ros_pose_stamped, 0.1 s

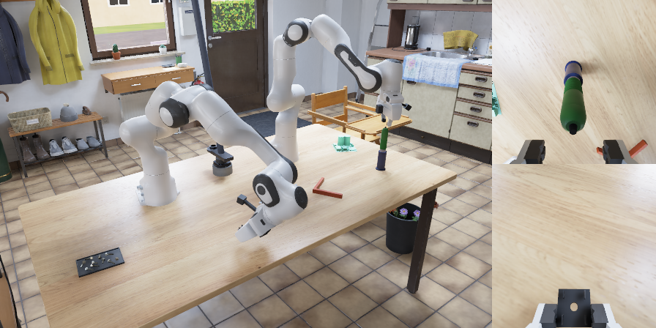R 565 -239 67, -70 -30 -65, -41 91 2, 28. L 453 647 248, 0 0 -100, 87 -50 0, 49. Camera 1548 -870 845, -76 50 -41, 56 83 -3
right_pose: {position: {x: 0.5647, y: -0.2387, z: 0.0668}, orientation: {x: 0.194, y: -0.888, z: 0.080, w: 0.410}}
right_gripper: {position: 0.0277}
left_pose: {position: {x: 0.4532, y: 0.6466, z: 0.2478}, orientation: {x: 0.866, y: 0.500, z: 0.000, w: 0.002}}
left_gripper: {position: 0.0490}

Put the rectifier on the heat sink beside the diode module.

right_pose: {position: {x: 0.5471, y: -0.2022, z: 0.1037}, orientation: {x: 0.290, y: -0.876, z: 0.102, w: 0.371}}
right_gripper: {position: 0.0000}
left_pose: {position: {x: 0.4534, y: 0.6465, z: 0.2479}, orientation: {x: 0.866, y: 0.500, z: 0.000, w: 0.002}}
